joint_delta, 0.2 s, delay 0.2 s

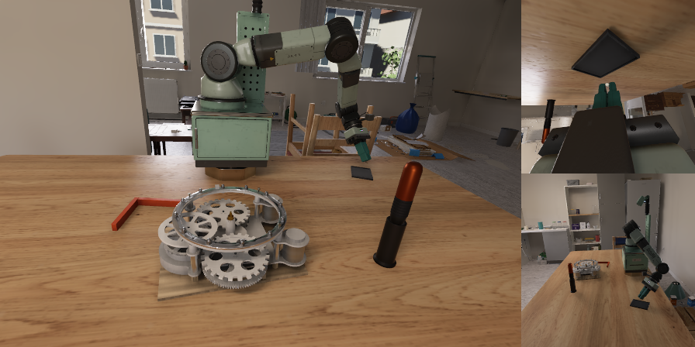R joints -75 72 39 91 82 -73 138, 31 527 825, 62 23 -75, -44 90 -9, 6. Camera 930 -52 1158, -90 16 -40, 15 99 6

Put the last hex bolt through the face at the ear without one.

R595401507662532523353494
